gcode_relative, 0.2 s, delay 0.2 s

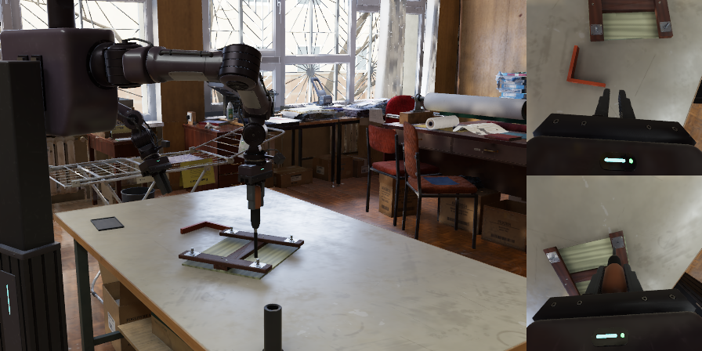R 393 -390 214, 0 0 -100, -100 -3 0, 34. L 511 94 164, 1 -51 -86, -100 -1 -1, 16. Base. Camera -931 -1360 651, 80 57 -21, 58 -82 0

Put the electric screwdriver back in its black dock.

T1 G91 G1 X0.1 Y-0.1 Z19.4 A0.0 B0.0 C0.0 S0.7
